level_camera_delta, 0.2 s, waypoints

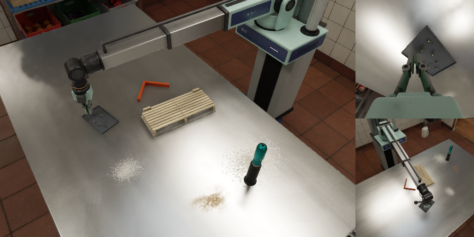R -396 943 881, 0 100 0, 100 0 7, 3. Base. Camera 987, 0 75 66, 100 0 0

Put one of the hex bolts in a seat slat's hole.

R507486500500520500505
